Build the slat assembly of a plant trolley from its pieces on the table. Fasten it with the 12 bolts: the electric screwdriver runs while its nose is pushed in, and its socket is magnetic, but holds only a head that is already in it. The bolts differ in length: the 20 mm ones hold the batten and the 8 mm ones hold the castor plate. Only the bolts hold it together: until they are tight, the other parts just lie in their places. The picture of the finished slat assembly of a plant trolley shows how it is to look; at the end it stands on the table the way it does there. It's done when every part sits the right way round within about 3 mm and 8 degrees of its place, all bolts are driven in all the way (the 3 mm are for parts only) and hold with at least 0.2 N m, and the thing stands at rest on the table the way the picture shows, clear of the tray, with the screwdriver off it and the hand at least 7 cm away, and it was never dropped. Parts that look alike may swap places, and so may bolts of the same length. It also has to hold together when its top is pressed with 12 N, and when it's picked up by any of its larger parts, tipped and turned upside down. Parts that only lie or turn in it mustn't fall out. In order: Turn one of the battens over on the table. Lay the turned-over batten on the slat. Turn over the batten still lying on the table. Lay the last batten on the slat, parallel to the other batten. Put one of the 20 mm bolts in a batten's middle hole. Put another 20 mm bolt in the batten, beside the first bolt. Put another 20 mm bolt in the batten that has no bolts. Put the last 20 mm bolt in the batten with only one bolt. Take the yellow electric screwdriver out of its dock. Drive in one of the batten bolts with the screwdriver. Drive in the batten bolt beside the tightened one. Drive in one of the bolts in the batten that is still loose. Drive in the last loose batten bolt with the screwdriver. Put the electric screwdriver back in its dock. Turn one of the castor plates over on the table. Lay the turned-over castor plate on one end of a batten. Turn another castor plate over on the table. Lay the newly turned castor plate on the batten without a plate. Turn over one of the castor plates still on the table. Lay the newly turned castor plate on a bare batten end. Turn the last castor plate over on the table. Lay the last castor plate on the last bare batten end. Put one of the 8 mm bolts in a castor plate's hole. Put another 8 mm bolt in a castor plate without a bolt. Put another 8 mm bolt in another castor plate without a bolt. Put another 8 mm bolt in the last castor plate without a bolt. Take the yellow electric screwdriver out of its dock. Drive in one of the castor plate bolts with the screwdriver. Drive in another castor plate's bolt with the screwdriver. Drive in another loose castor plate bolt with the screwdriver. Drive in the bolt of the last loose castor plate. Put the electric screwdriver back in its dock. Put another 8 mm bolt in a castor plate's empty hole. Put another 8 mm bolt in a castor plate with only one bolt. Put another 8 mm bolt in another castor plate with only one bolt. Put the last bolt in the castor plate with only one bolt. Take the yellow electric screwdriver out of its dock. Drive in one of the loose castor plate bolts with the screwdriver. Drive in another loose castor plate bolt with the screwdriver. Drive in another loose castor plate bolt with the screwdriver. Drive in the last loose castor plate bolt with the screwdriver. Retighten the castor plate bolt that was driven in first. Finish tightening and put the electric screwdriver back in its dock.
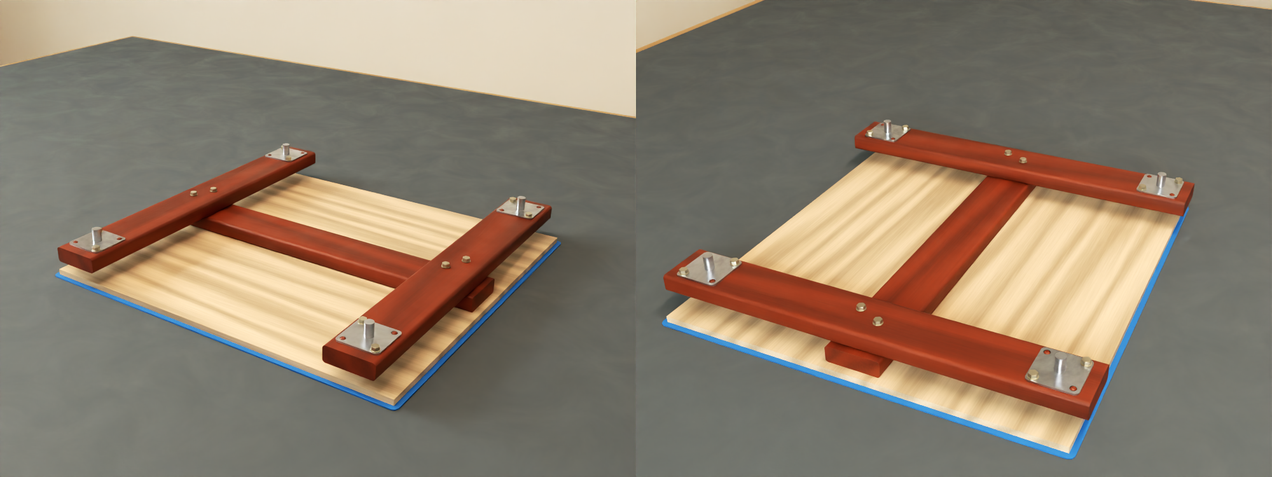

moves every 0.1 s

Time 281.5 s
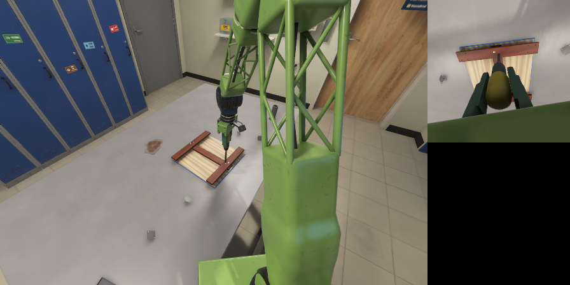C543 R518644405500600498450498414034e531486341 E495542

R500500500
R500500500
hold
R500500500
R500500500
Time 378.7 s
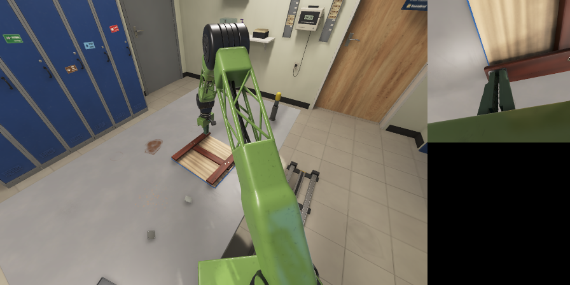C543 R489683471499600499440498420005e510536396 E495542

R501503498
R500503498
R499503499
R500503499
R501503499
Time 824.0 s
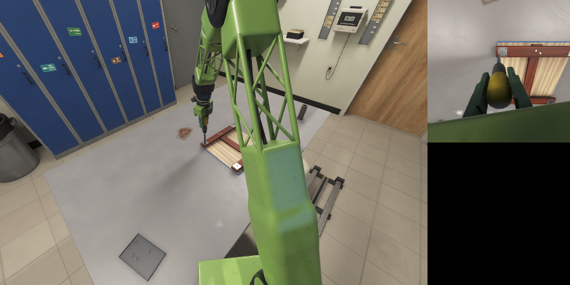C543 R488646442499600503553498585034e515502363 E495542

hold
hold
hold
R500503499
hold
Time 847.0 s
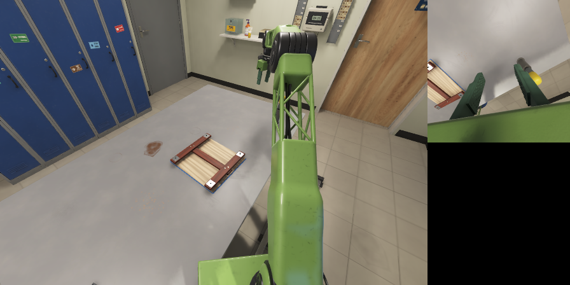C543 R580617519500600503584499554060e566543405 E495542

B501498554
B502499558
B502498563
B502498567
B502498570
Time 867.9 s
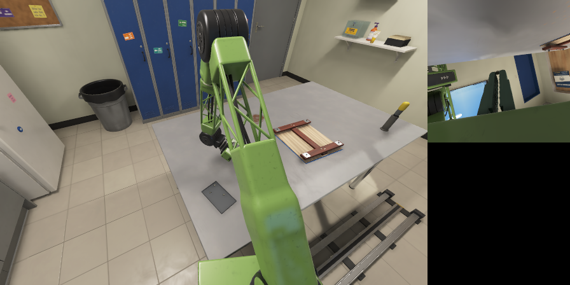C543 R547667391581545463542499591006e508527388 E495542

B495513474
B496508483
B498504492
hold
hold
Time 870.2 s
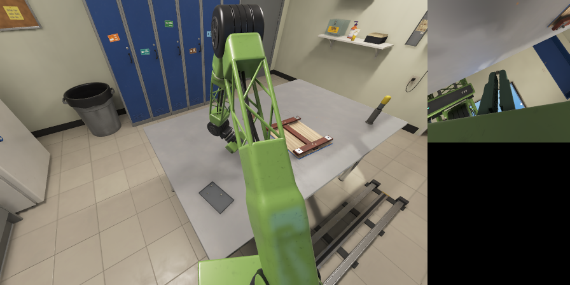C543 R552666400574552457563471572006e519525389 E495542

R512499524520519495500
R513499523520520495500
R514500524519521495500
R513500524519520494500
R513501525518521494500
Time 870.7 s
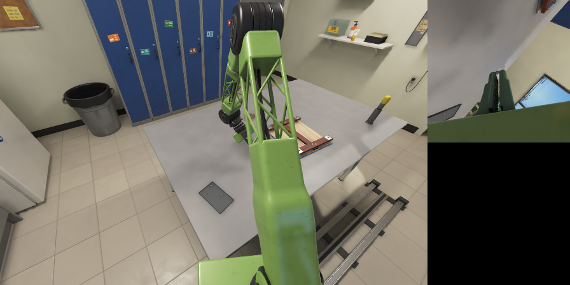C543 R560666415560564452579442522006e531524390 E495542

R514502525518521494500
R514502524518521494500
R513502523517522494500
R513502525516522494500
R514502525516523494500
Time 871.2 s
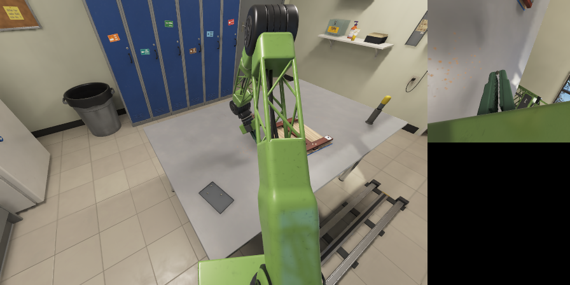C543 R567667429548573452569435468006e542525392 E495542

R514502525516523494500
R515503525515523494500
R514504526515523494500
R514503527514524494500
R514503528514524494500
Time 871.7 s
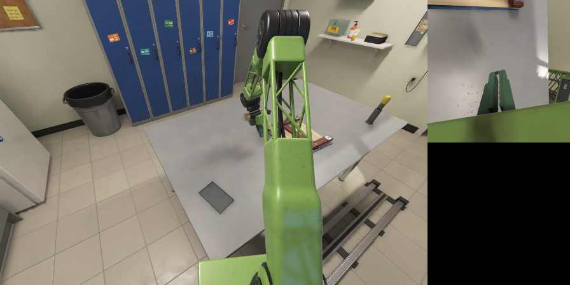C543 R575668444535582455536444425006e552529395 E495542

R514504528514524494500
R513503526513525494500
R513504526513525495500
R514506526512525495500
R514506526512525495500
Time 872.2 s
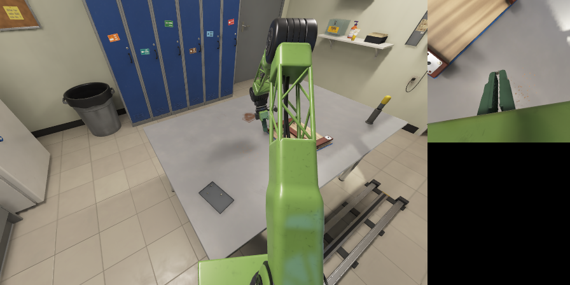C543 R583670459525589462488463408006e561534399 E495542

R515507528512525496500
R515506528511526496500
R515508528511526496500
R515508528511526497500
R515507528510527497500
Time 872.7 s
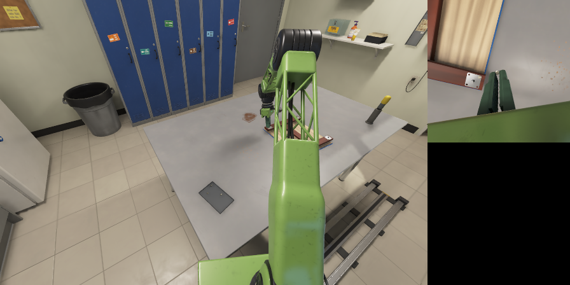C543 R592674475514595471441485421006e569541403 E495542

R516508529509526497500
R515508529509525498500
R513507525508522498500
R511506518506516498500
R506504510504510499500
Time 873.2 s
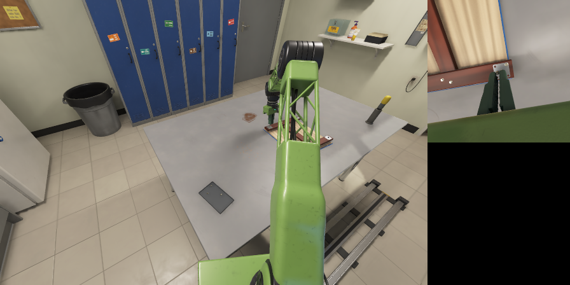C543 R600677488508598480412498452006e576550407 E495542

R502502504
hold
hold
hold
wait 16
R499502502
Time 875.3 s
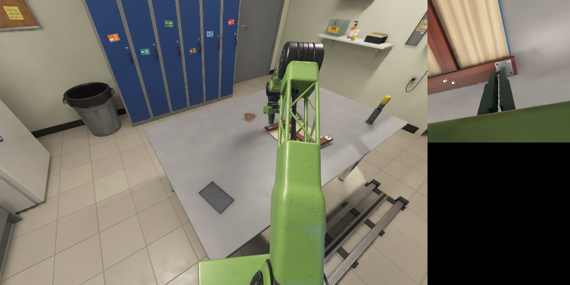C543 R601678489508598482411498455006e577550408 E495542

R498505505
R497507506
R497507506
R498506504
R499506501
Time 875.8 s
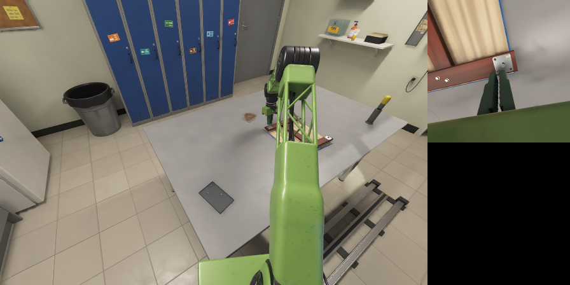C543 R599681492508598482411498455006e576554410 E495542

R500505500
R500504500
R500503500
hold
hold
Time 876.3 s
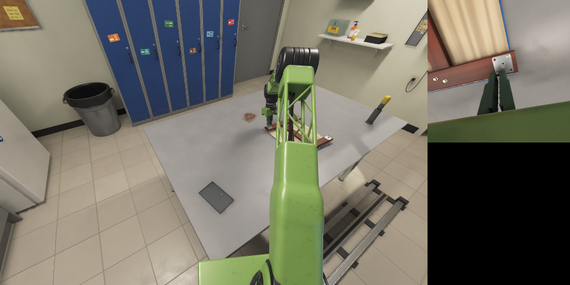C543 R599682492508598482411499455006e576555411 E495542

hold
hold
hold
R500500499
R500499500
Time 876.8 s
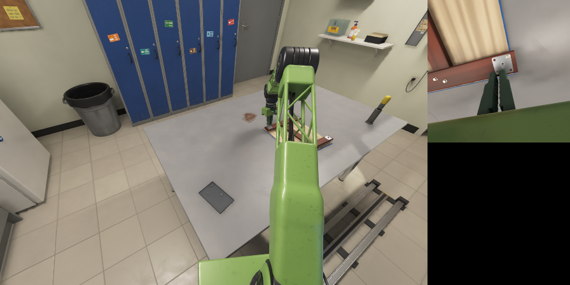C543 R599682492508598482411498455006e576554410 E495542

R500499501
R499500502
hold
R500501501
R500502500
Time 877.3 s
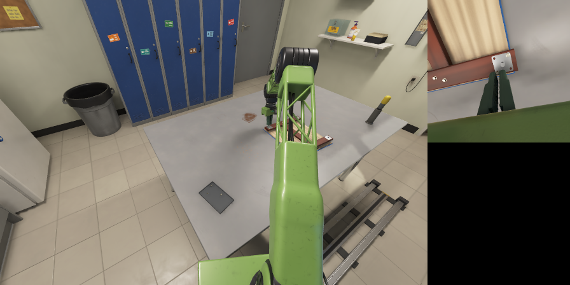C543 R599683493508598482411498455006e576555411 E495542

R500503500
hold
hold
hold
hold
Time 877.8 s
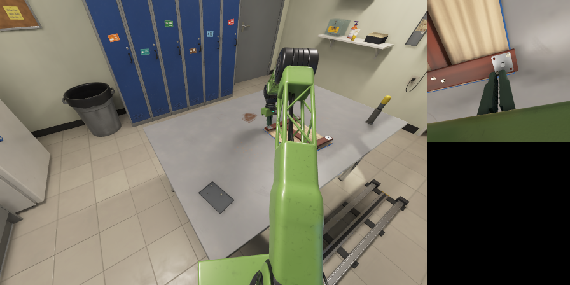C543 R599683493508598482411499455006e576555411 E495542

hold
hold
R500501500
R500502500
R500503500
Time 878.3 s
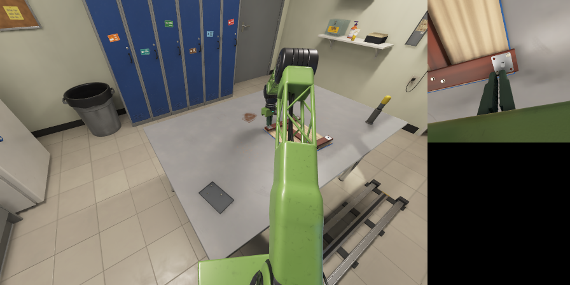C543 R599683493508598482411499455006e576556411 E495542

R500503500
hold
hold
hold
hold
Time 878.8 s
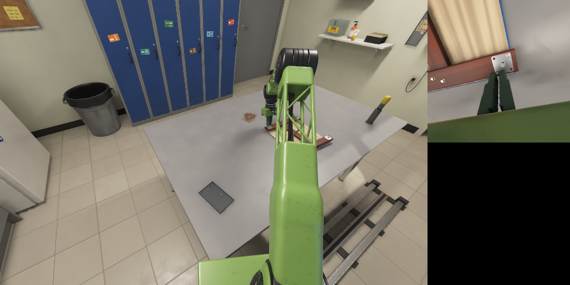C543 R599683493508598481411499455006e576556411 E495542

hold
hold
hold
R500501500
R500499500
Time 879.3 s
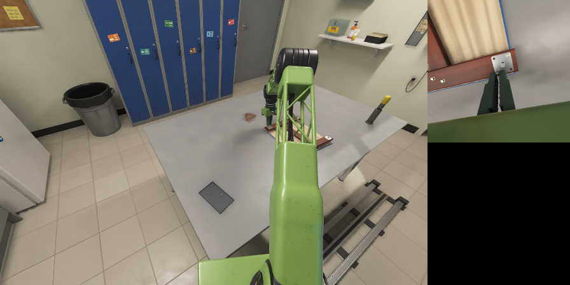C543 R599683493508598481411498455006e576556411 E495542

R500498499
hold
R500500499
R500502499
R500503500
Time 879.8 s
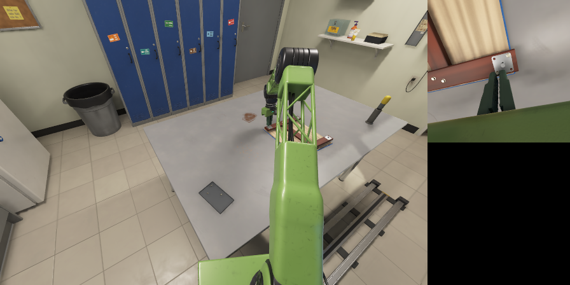C543 R599683493508598482411499455006e576555411 E495542

R500503500
hold
hold
hold
hold
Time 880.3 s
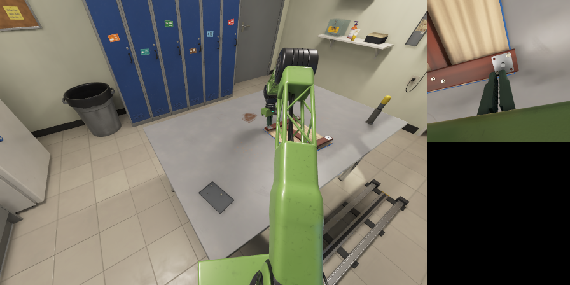C543 R599683493508598482411499455006e576556411 E495542

hold
R500501500
R500499500
R499498500
hold
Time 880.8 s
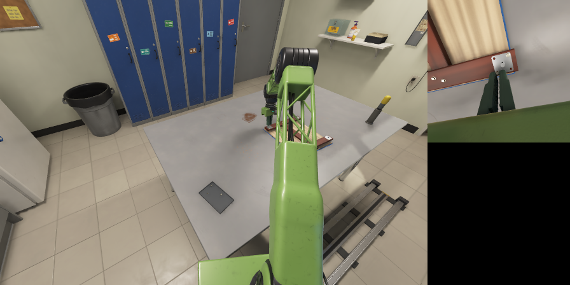C543 R599683493508598482411499455006e576555411 E495542

R500500499
R500501499
R500502499
R500503499
hold
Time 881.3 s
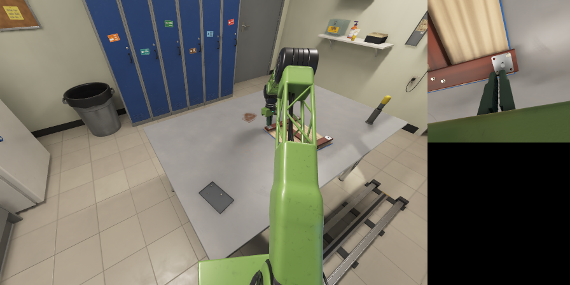C543 R599683493508598482411499455006e576555411 E495542

R500502499
hold
hold
hold
hold
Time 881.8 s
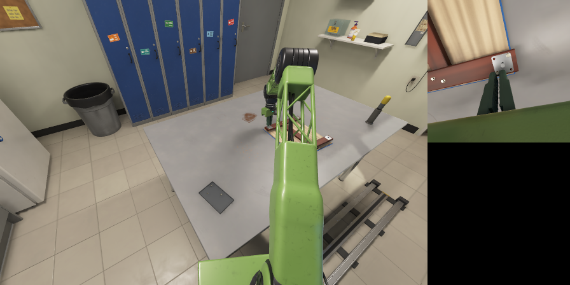C543 R599683493508598482411499455006e576555411 E495542

R499500499
R499498499
hold
hold
hold
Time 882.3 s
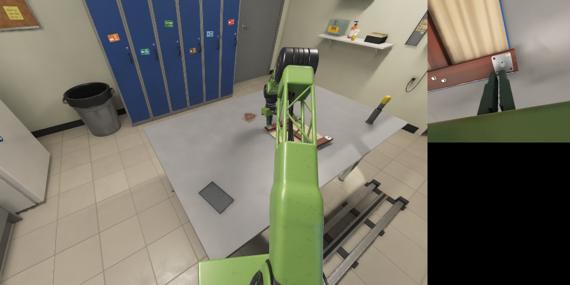C543 R599683493508598482411499455006e576555411 E495542

R499502498
R499503498
R499503498
hold
hold
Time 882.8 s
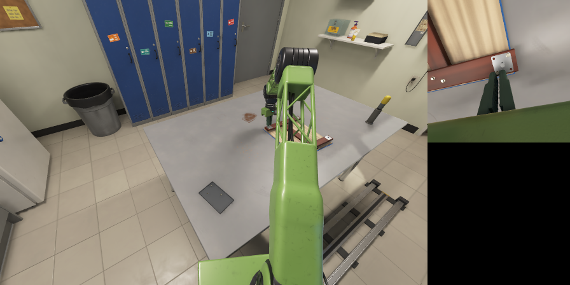C543 R599683493508598482411499455006e575555411 E495542

hold
hold
hold
R499501499
R499499499
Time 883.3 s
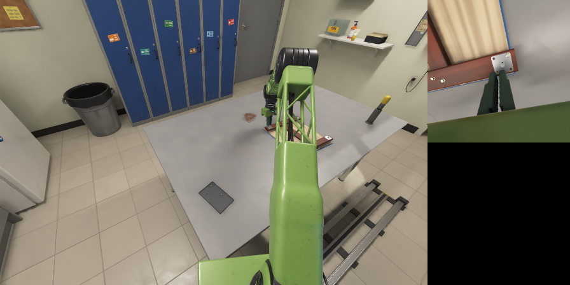C543 R599683493508598482411499455006e575555411 E495542

R499498499
hold
hold
R500501500
R500502500
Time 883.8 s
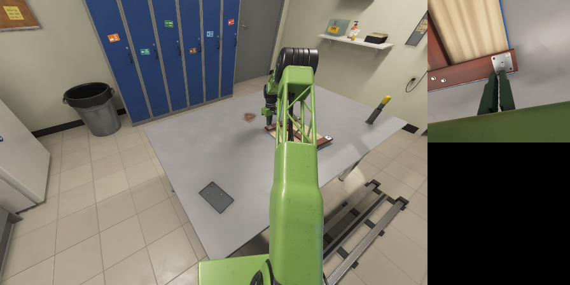C543 R599683493508598482411499455006e576555411 E495542

R500503500
R500503500
hold
hold
hold
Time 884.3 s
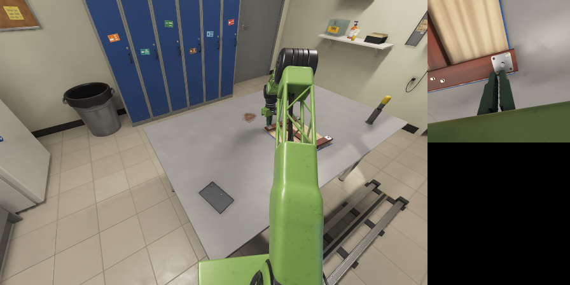C543 R599683493508598481411499455006e576556411 E495542

hold
hold
R500501500
R499499500
R500499500
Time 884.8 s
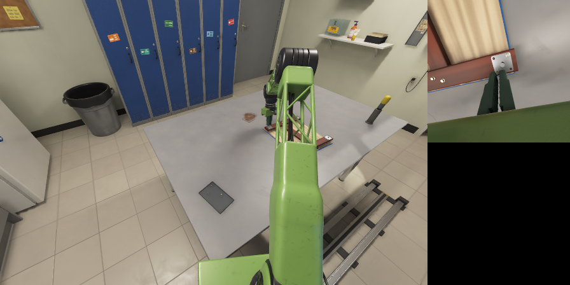C543 R599683493508598482411499455006e576555411 E495542

hold
hold
hold
R500502501
R500503501
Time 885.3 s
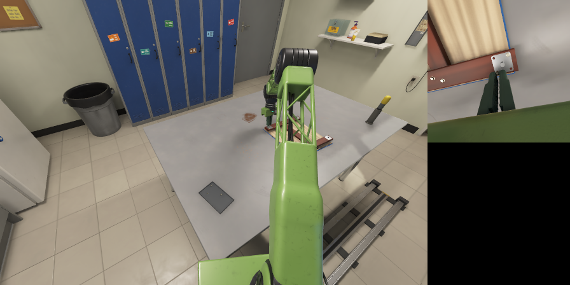C543 R599683493508598481411498455006e576556411 E495542

hold
hold
hold
hold
hold
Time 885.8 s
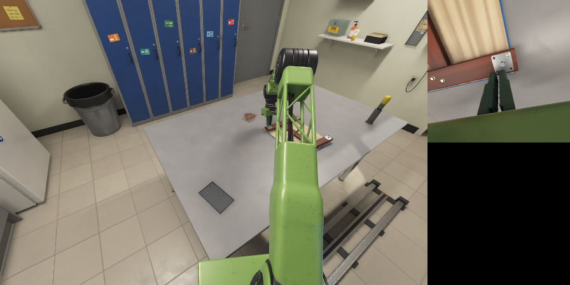C543 R599683493508598481411499455006e576556411 E495542

R500501500
R500499500
R500498500
hold
hold
R500501500
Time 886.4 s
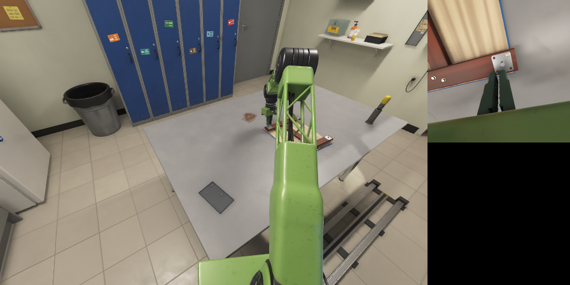C543 R599683493508598482411498455006e576555411 E495542

R500502500
R501502500
R501502499
hold
hold
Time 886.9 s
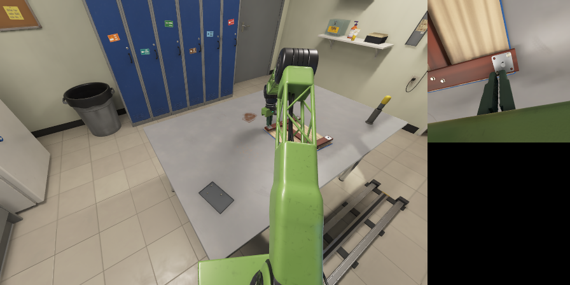C543 R599684493508598482411499455006e576556411 E495542

hold
hold
hold
hold
R500500499
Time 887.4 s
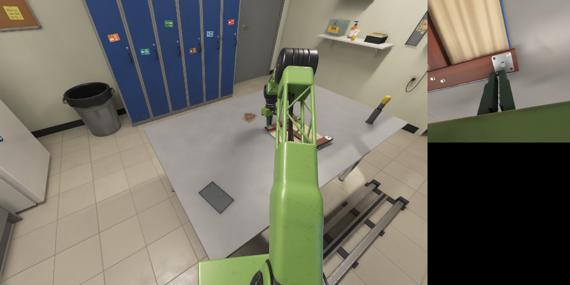C543 R599684493508598482411499455006e576556411 E495542

hold
hold
hold
hold
hold
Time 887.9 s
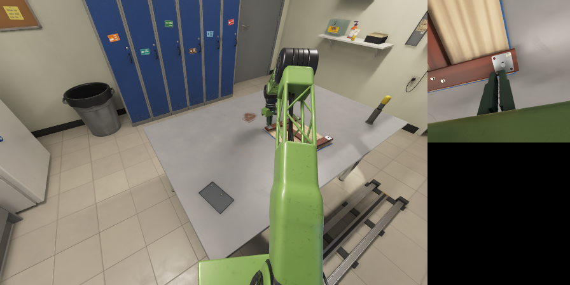C543 R599684493508598482411499455006e576556411 E495542

hold
hold
hold
hold
hold
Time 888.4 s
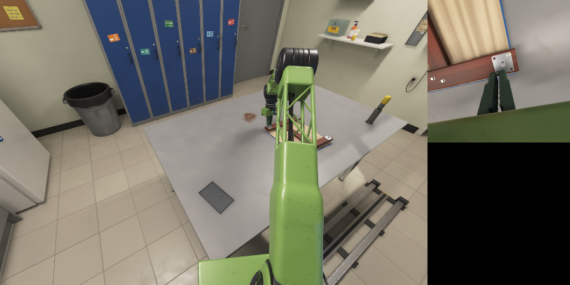C543 R599684493508598482411499455006e576556411 E495542

hold
hold
hold
hold
hold
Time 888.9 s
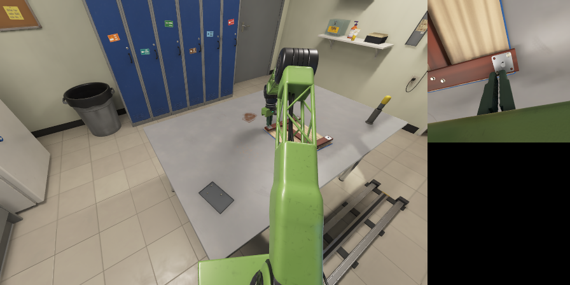C543 R599684493508598482411499455006e576556411 E495542

hold
hold
hold
hold
hold
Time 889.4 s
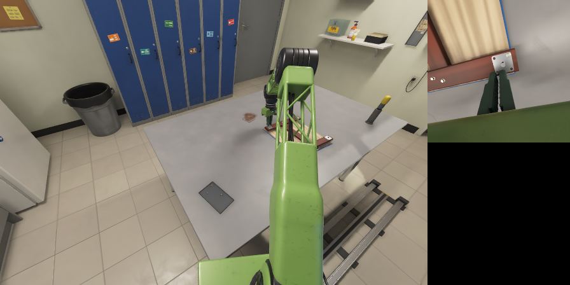C543 R599684493508598482411499455006e576556411 E495542

hold
hold
hold
hold
hold
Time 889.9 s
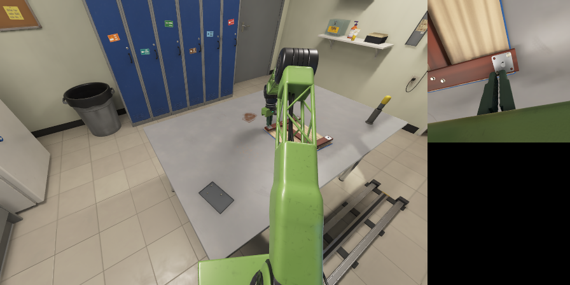C543 R599684493508598482411499455006e576556411 E495542

hold
hold
hold
hold
hold
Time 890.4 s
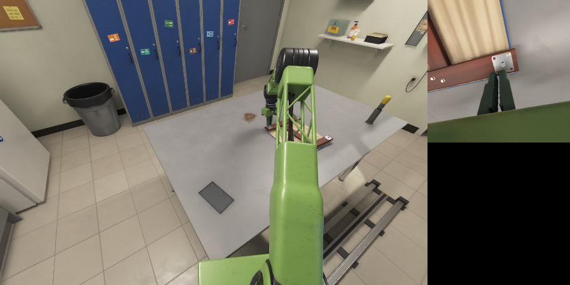C543 R599684493508598482411499455006e576556411 E495542

hold
hold
hold
hold
hold
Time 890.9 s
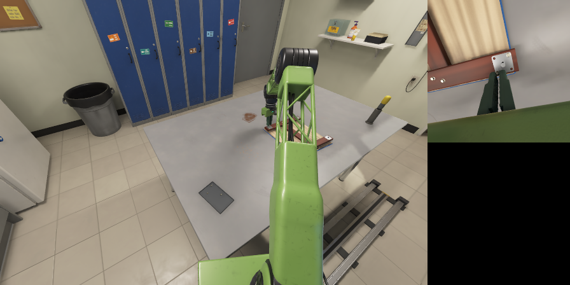C543 R599684493508598482411499455006e576556411 E495542

hold
hold
hold
hold
hold
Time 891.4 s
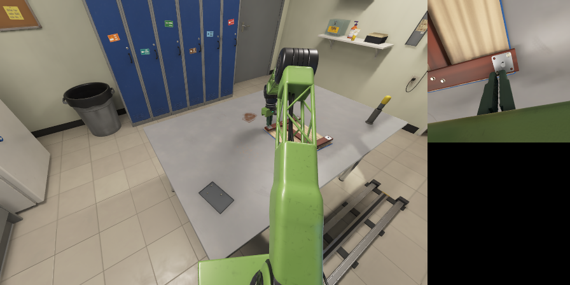C543 R599684493508598482411499455006e576556411 E495542

hold
hold
hold
hold
R500500500500500500514
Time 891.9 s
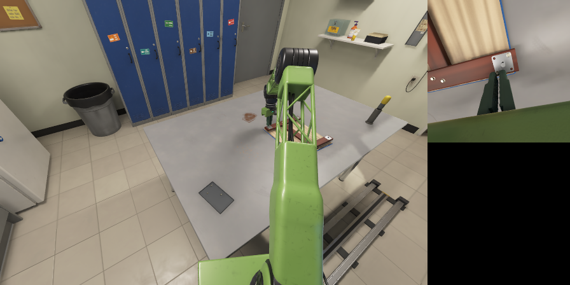C543 R599684493508598482411499455006e576556411 E495542

R500500500500500500505
hold
hold
hold
R500499500
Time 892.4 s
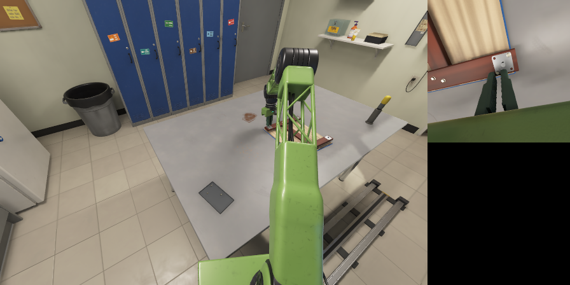C543 R599683493508598482411499455011e576555411 E495542

R500496500
R500490500
R500485500
R500481499
R500478498
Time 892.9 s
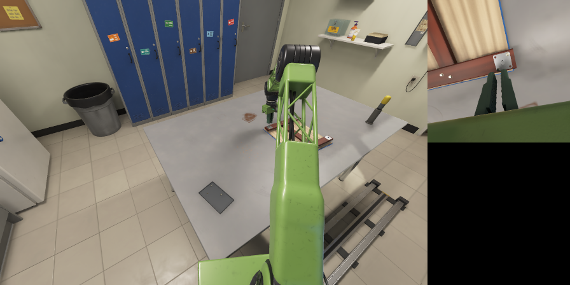C543 R599678493508598482411499455011e575552409 E495542

R500479499
R500485501
R500493501
hold
hold
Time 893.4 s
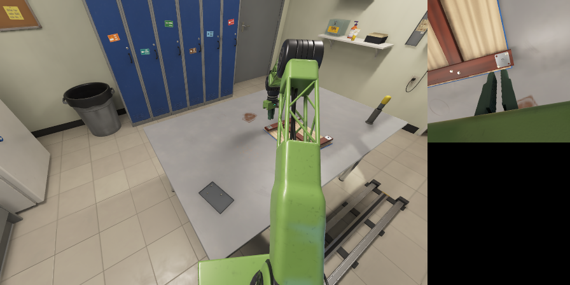C543 R599670493508598482411499455011e575548407 E495542

hold
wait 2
B500499502
B501496508
B504493517
B506489527
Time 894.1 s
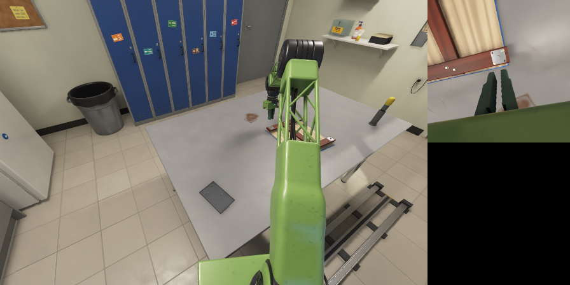C543 R599670493507598482411499455011e575548407 E495542

B507484537
B509479545
B510475553
B510471560
R500500500 B510468566
